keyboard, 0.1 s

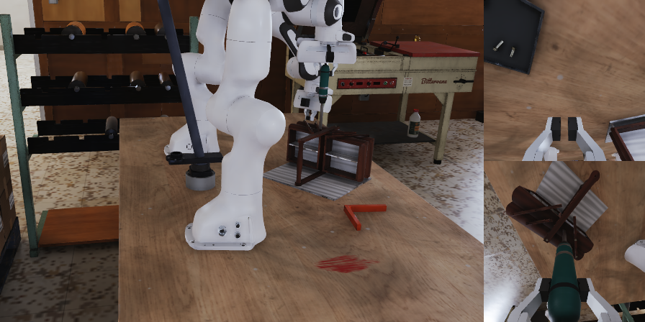R 295 305 1749, 0 100 -1, -100 0 4, 31. L 314 577 2161, -11 97 -20, 59 -9 -80, 8. Camera 674, 1 34 94, 100 -3 0

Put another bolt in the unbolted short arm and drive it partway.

R> x30 L> f4 w12 i1 e6 l2
